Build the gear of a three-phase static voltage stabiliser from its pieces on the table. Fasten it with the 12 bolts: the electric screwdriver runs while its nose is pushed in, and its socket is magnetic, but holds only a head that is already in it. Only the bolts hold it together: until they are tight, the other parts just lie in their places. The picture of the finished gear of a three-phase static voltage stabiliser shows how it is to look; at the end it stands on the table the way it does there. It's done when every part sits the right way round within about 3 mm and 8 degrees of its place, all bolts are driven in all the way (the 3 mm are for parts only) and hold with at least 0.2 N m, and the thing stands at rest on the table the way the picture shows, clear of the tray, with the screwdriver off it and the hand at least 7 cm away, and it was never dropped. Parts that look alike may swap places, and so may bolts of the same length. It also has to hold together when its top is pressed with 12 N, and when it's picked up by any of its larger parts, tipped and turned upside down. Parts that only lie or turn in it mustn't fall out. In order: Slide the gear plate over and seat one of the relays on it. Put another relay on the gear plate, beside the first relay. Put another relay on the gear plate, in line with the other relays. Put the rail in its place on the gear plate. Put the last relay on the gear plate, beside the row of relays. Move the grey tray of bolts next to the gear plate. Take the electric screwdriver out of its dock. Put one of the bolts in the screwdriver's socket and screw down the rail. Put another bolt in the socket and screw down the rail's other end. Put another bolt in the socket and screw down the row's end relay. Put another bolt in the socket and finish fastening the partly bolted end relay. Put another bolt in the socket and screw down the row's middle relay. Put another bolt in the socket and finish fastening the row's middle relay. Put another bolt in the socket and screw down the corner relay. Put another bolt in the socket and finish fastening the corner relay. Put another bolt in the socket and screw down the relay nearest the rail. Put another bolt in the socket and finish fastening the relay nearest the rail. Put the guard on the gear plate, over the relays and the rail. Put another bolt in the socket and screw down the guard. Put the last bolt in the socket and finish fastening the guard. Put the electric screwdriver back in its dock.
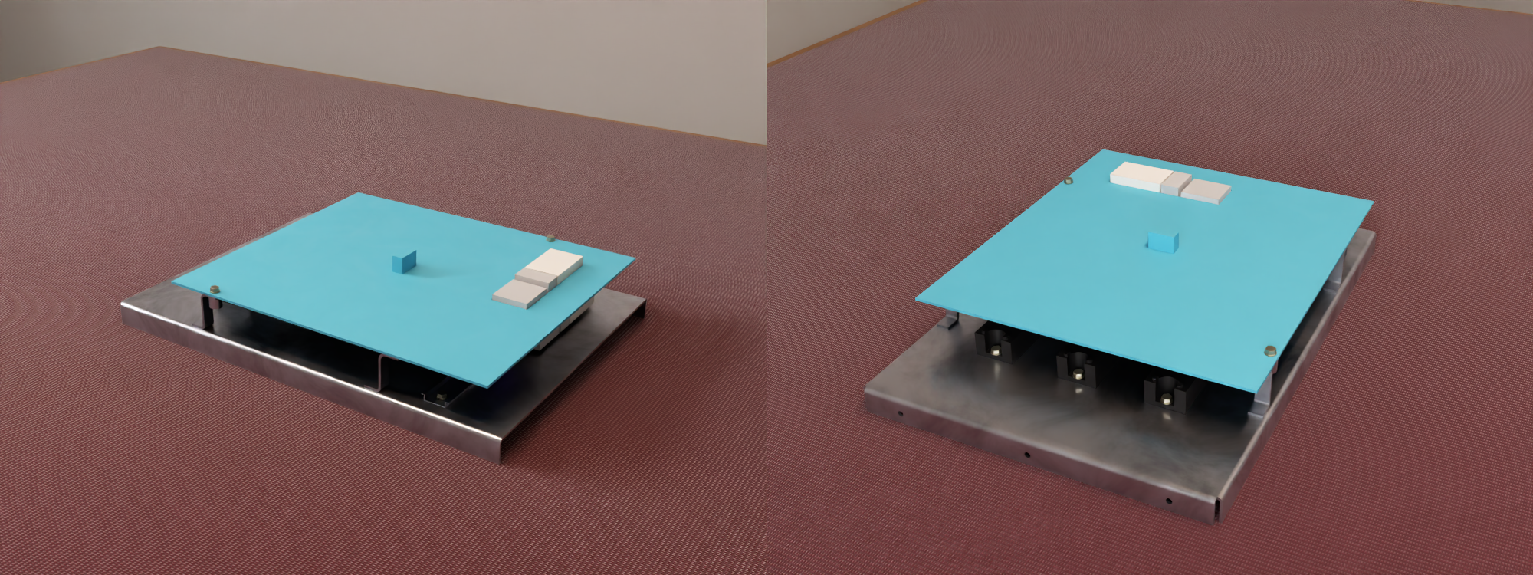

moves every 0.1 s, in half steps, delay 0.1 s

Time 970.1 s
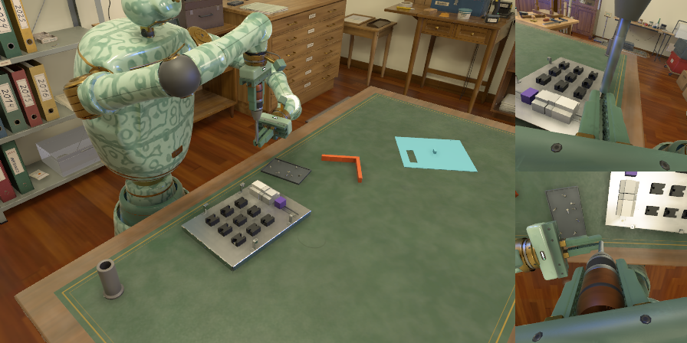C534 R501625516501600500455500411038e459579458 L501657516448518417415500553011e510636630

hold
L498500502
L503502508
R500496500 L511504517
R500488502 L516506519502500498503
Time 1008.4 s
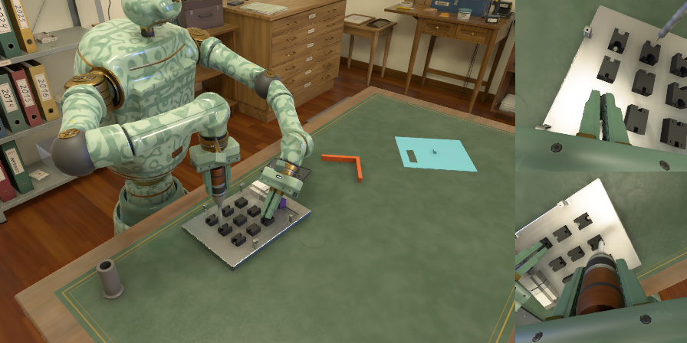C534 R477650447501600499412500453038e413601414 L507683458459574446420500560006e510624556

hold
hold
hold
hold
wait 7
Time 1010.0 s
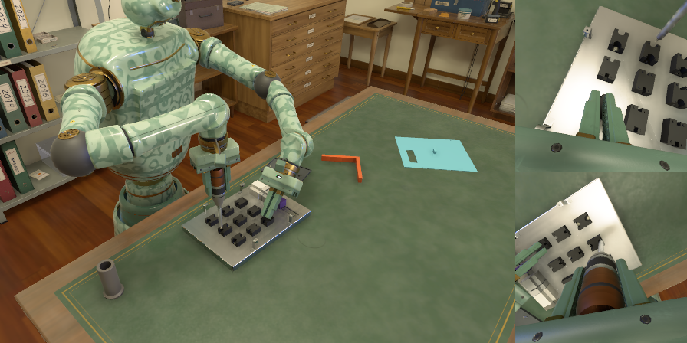C534 R477652447501600499412500453038e413602414 L507683458459573446420500560006e510625556

R498506502
R500506502
R500506500
R500506500
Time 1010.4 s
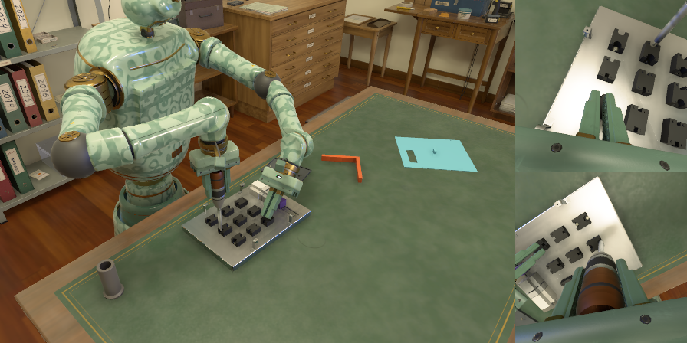C534 R477654447501600499412500453038e413603414 L507683458459573446420500560006e510625556

R500506500
R500504500
R500504500
R500504500
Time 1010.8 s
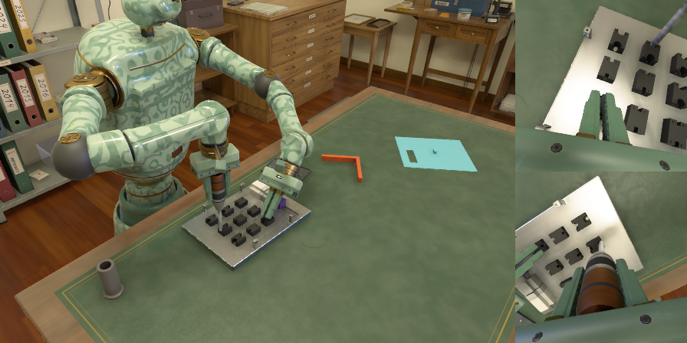C534 R477656447501600499412500453038e413604414 L507683458459573446420500560006e510625556

R500504500
R500498500 L500500500500500500500
hold
hold
hold
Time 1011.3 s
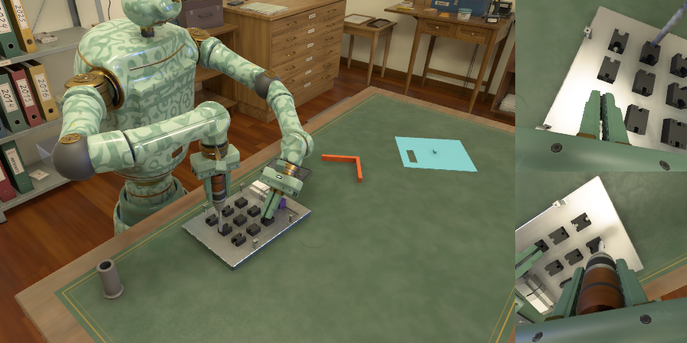C534 R477656447501600499412500453038e413604414 L507683458459573446420500560005e511625556

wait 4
R500496502
R500494502
R502496502
R502500500
R500500502
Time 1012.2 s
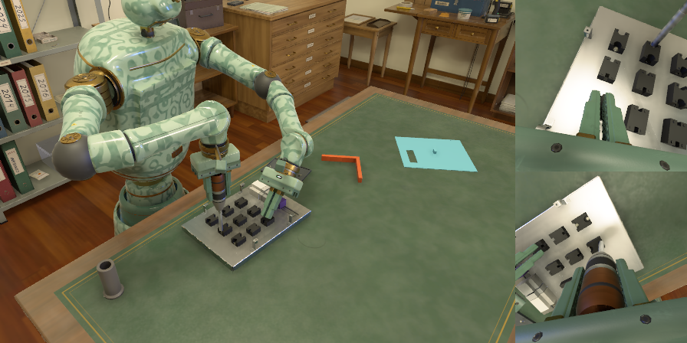C534 R477656447501600499412500453038e413604414 L507683458459573446420500560005e510625556

hold
R498498504
R496498502
hold
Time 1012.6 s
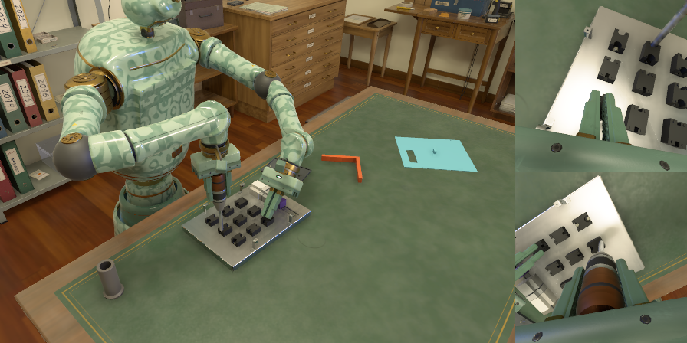C534 R477656448501600499412500453038e413604414 L507683458459573446420500560005e510625556

R496498500
R498498498
hold
R502498500
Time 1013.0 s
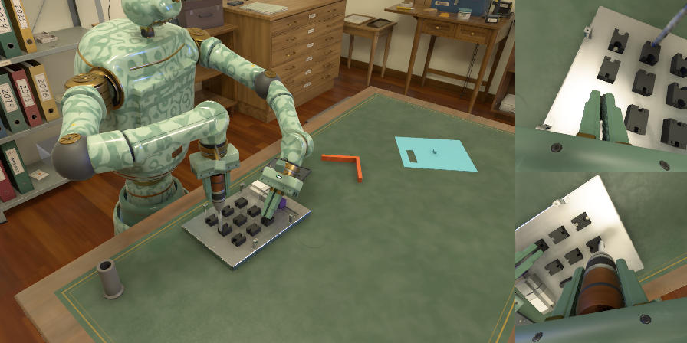C534 R477656447501600499412500453038e412604414 L507683458459573446420500560005e510625556

hold
hold
R500500502
R500504502
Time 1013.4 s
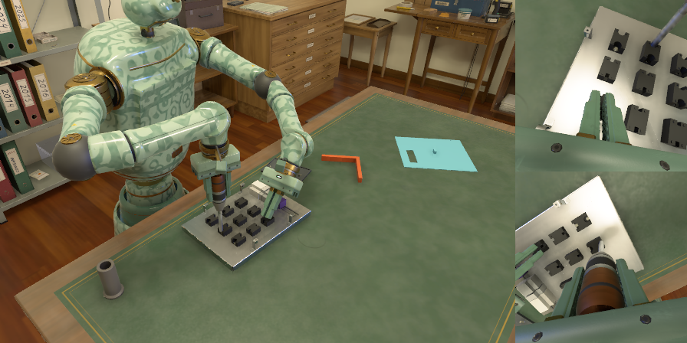C534 R477656447501600499412500453038e413604414 L507683458459573446420500560005e511625556

R500506502
R498506502
R498504502
hold
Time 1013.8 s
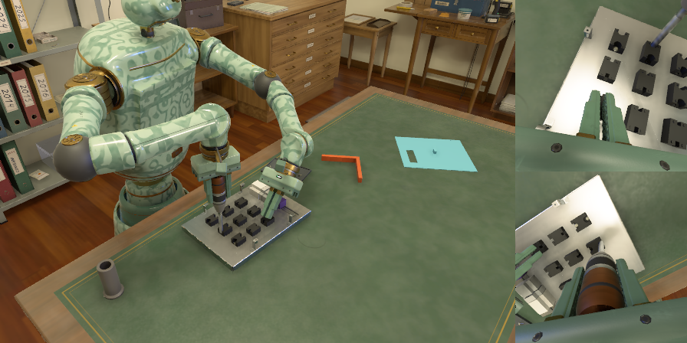C534 R477657448501600499412500453038e413604414 L507683458459573446420500560005e510625556

R500496500500500500500
hold
hold
hold
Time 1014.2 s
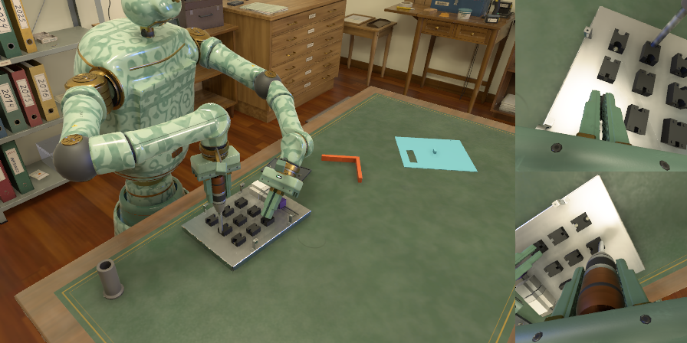C534 R477657448501600499412500453038e413604414 L507683458459573446420500560005e511625556

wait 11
R500500502502500500500
R500504502
R500506502
hold
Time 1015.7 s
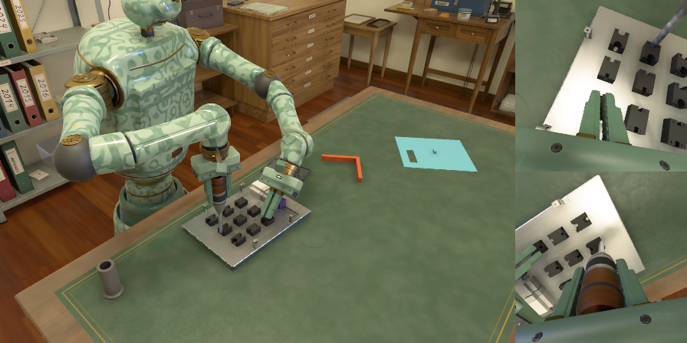C534 R477657448500600499412500453038e413604414 L507683458459573446420500560005e510625556

R498506502
hold
hold
hold
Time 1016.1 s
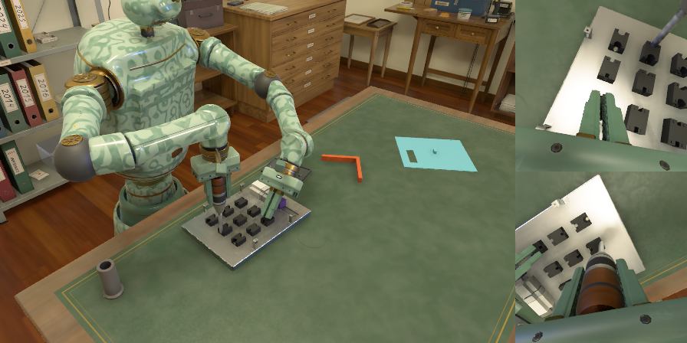C534 R477658448501600499412500453038e413605414 L507683458459573446420500560005e510625556

R500506502
hold
hold
R498506502
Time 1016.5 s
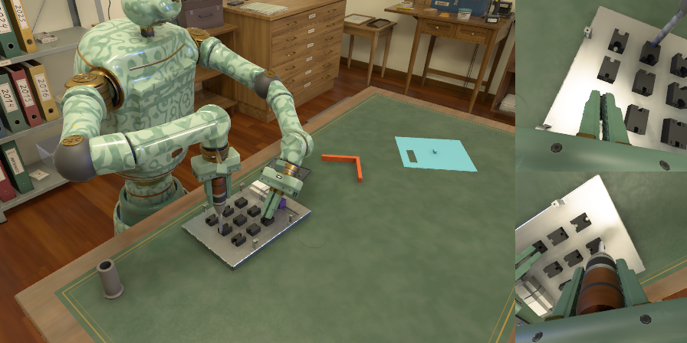C534 R477658448500600499412500453038e413605414 L507683458459573446420500560005e510625556

hold
R500506502
R500506502
hold
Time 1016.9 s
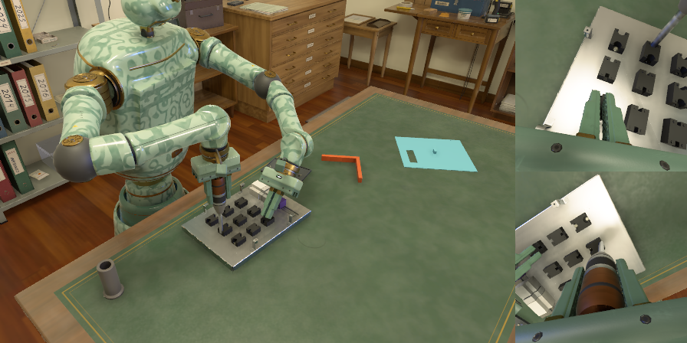C534 R477658448500600499412500453038e413605414 L507683458459573446420500560005e510625556

hold
hold
hold
hold
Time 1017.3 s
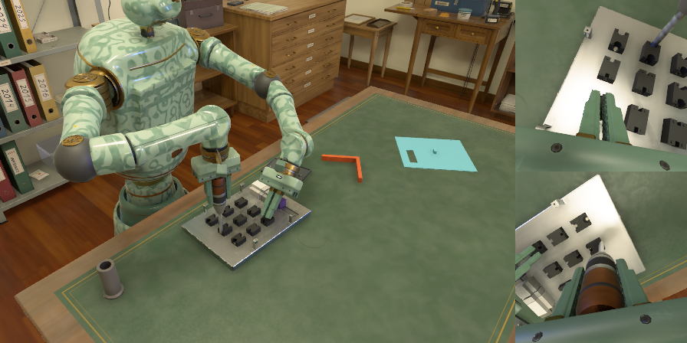C534 R477658448500600499412500453038e413605414 L507683458459573446420500560005e510625556

Re498520500
hold
R498506502 L500502500
R498506502 L500506500
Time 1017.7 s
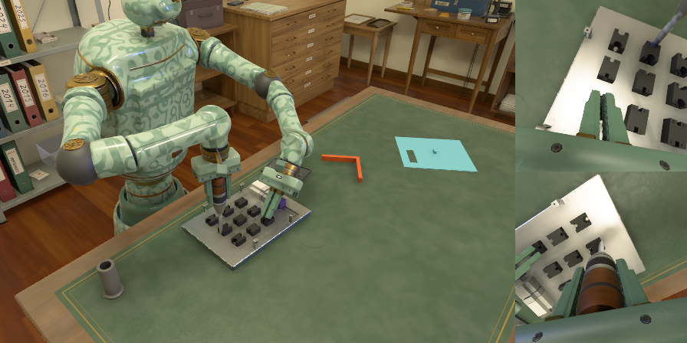C534 R477658448501600499412500453038e413607414 L507683458459573446420500560005e511625556

R500508502
L500508500
hold
L500510500
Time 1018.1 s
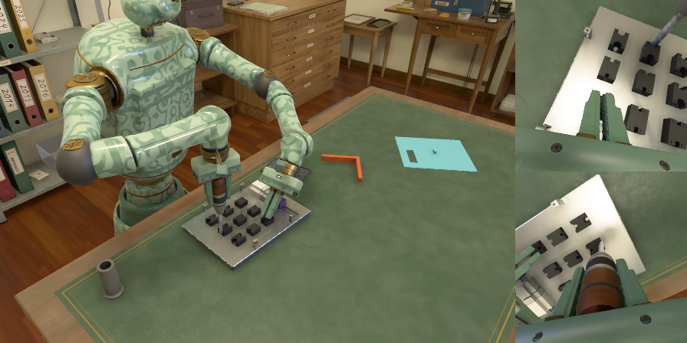C534 R477659448500600499412500453038e413607414 L507683458459573445420500560005e510625556

hold
R500508502
hold
hold
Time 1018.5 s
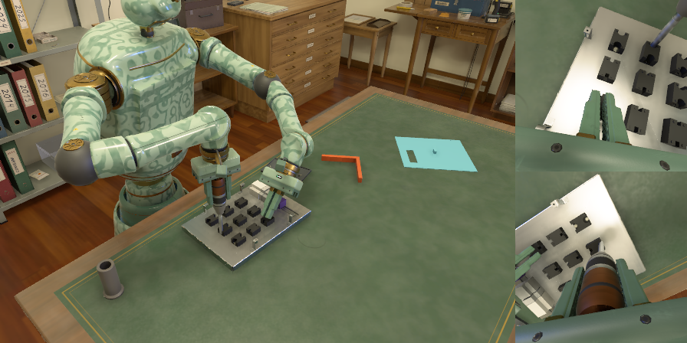C534 R477659448501600499412500453038e413607414 L507683458459573445420500560005e510625556

hold
R500508502
hold
hold
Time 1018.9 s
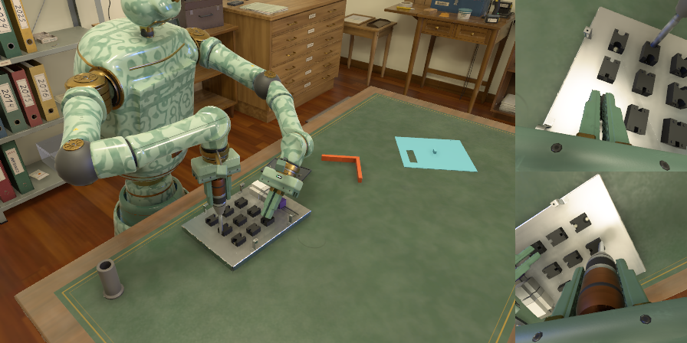C534 R477659448501600498412500453038e413607414 L507683458459573445420500560005e510625556

hold
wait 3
Re498514500 Le496510500
hold
hold
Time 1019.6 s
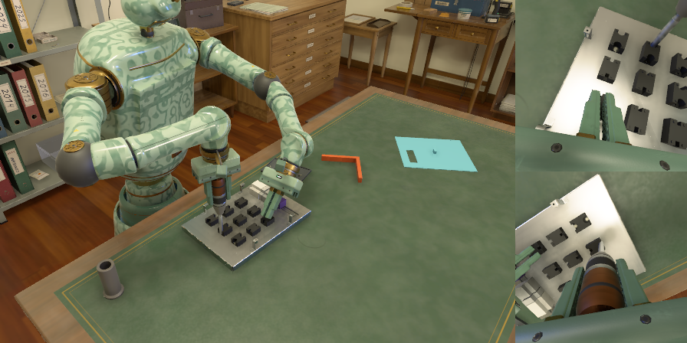C534 R477659448501600498412500453038e413608414 L507683458459573445420500560005e510626556

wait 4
R500504500
R498496500
R498486500
R498470500
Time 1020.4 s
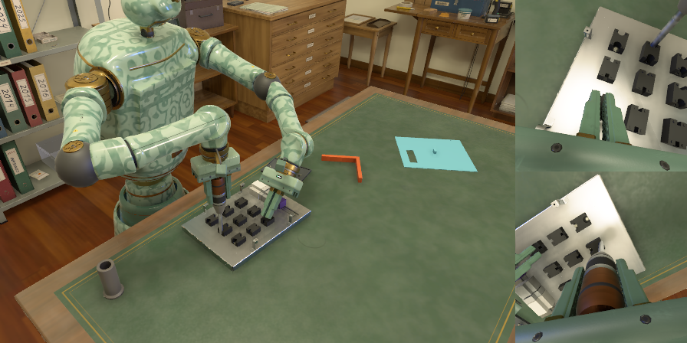C534 R477658448501600499412500453038e413608414 L507683458459573445420500560005e510626556

R498450502
R498446500
R500452498 L500506502
R500466500 L502498506
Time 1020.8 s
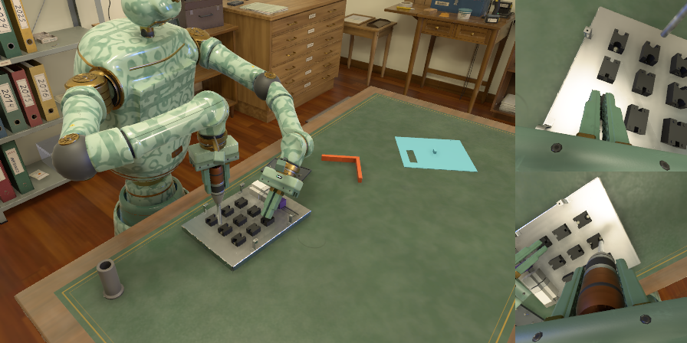C534 R476647447501600500412501453038e413603414 L507683458459573445420500560005e510626556

R500478502 L505484512
L509462519502498500500
L514452531508494501504
L520462554520484500504
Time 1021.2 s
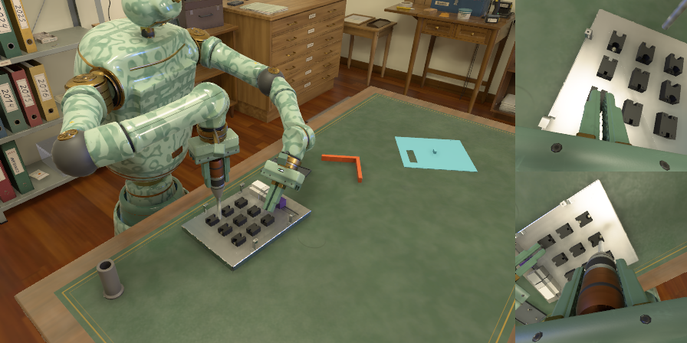C534 R477645447501600500412500453038e413601414 L509676463460575447419498558008e515621561

R500498502 L524478576532472501492
L525490592540464499500
L524496600544460498500
L528502603544456498500
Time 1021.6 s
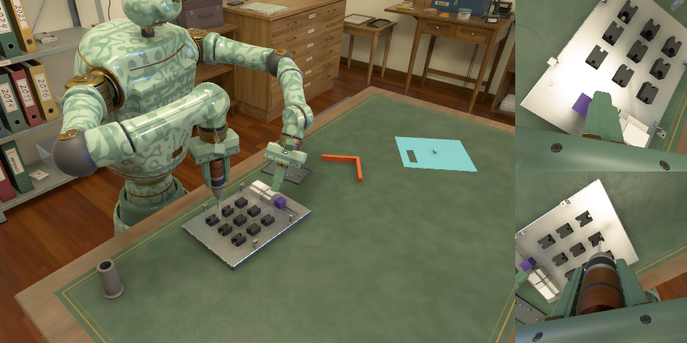C534 R477645448501600500412500453038e413601414 L515673482473588461407486533000e522608573

L530510605543456495500
L530516605541454491500
L528520603539454487500
L528524601535454485500
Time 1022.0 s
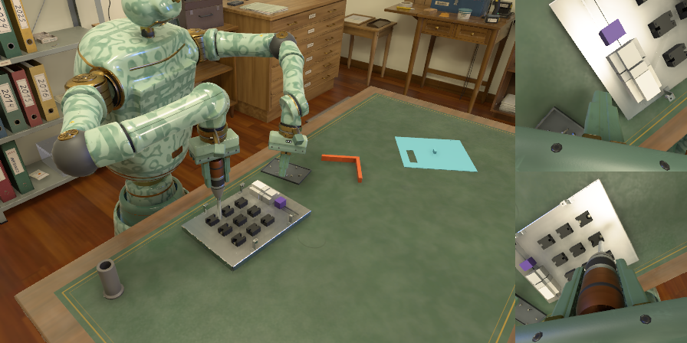C534 R477645448501600500412500453038e413601414 L522676504489598482401488494000e524598582

L525530590531458486500
L517538564523470490500
L511540535515484493500
L505532516506492496500
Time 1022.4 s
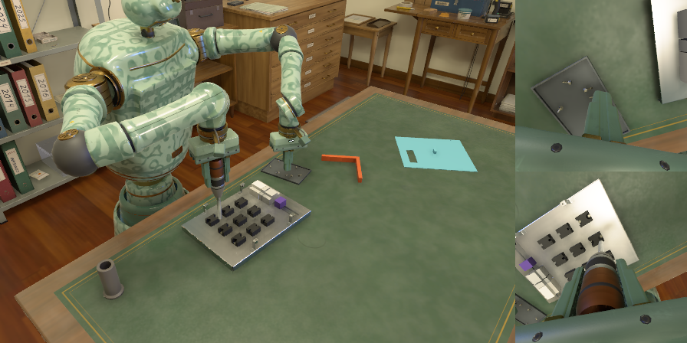C534 R477645448501600500412500453038e413601414 L526684518500600498404499471000e524596584

L500520506
L498508502
hold
hold
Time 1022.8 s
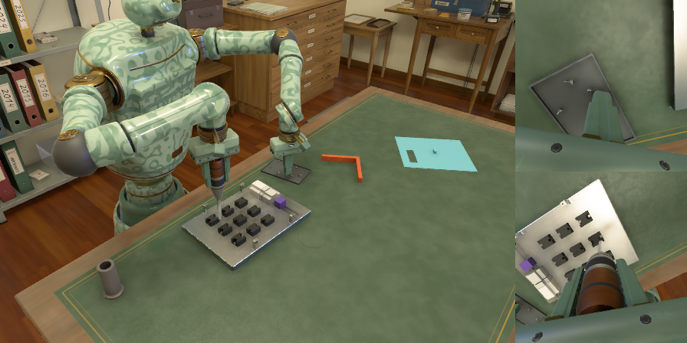C534 R477645448501600500412500453038e413601414 L526687519500600498405500469000e524598584

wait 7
L500502502
L500508502
L498512502
L496512500
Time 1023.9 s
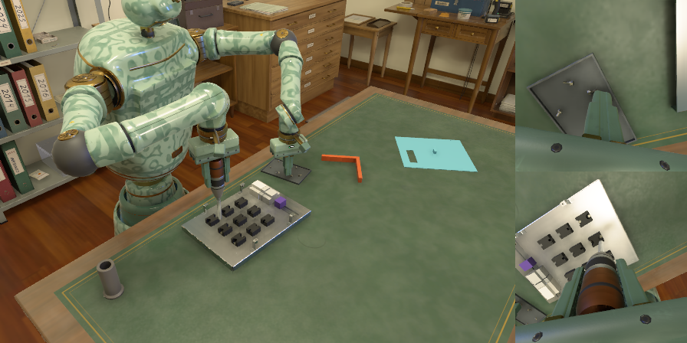C534 R477645448501600500412500453038e413601414 L526689519500600498405500469000e524599583

L498508500
hold
hold
hold
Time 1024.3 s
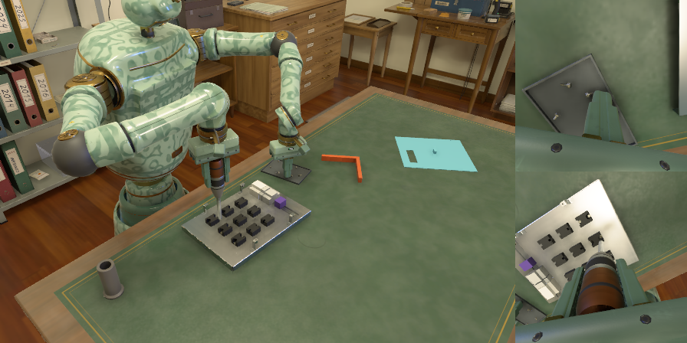C534 R477645448501600500412500453038e413601414 L526690519500600498405500469000e524600583

hold
hold
hold
L498502500
hold
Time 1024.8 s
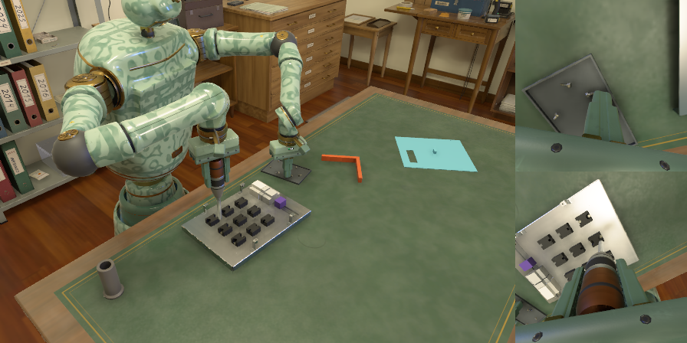C534 R477645448501600500412500453038e413601414 L526690519500600498405500469000e524600583

hold
hold
hold
L498502504
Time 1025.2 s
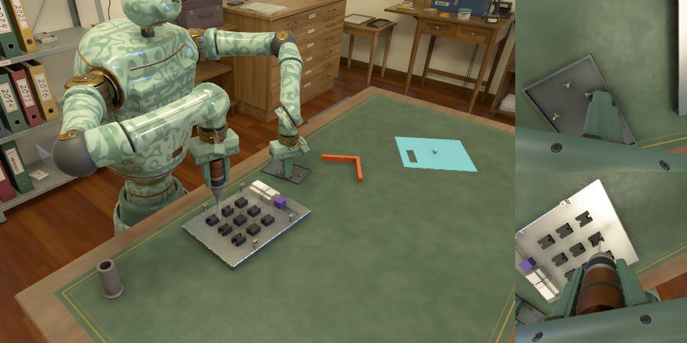C534 R477645448501600500412500453038e413601414 L526690519500600498405500469000e524600583

L498502506
L497502510
L495502514
L495502518
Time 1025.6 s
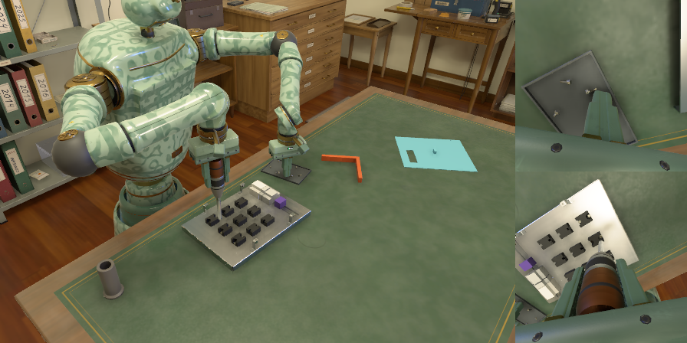C534 R477645448501600500412500453038e413601414 L525690520500600498405500469000e524599585

L494502520
L494502520
L495502518
L495502514
